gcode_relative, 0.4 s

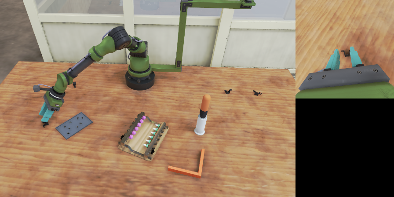R 359 -422 59, 33 -54 -78, -83 -56 4, 34. Camera 1109 109 884, -74 -4 -68, -6 100 0

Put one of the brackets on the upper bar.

G91 G1 X-2.9 Y-8.5 Z-17.1 A-0.2 B-2.4 C-3.6 S34.5
